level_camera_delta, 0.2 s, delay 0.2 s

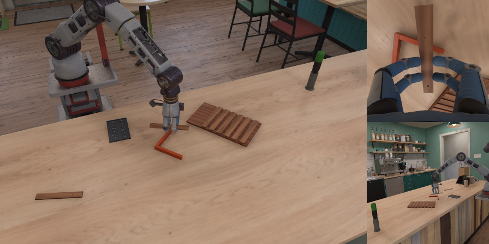R -53 860 949, 0 100 0, 13 0 99, 19, tips 18 -19 130, 18 16 130, -18 16 130, -18 -18 130. Base. Camera 928, 0 66 75, 100 0 0

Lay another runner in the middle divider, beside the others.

R550501550501441500485t500507496i500491495m500490496r500512493
